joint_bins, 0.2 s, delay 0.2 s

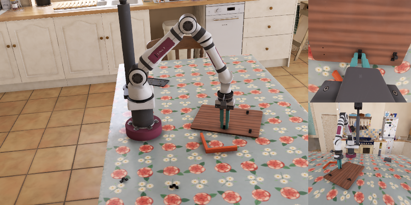R joints 7 40 112 -8 32 -81, 371 -45 23, 1 0 -100, 92 -40 1, 11. Camera 45 -1306 819, 1 89 -46, 100 -4 -7

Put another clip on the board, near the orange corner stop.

128 128 128 129 128 127 1
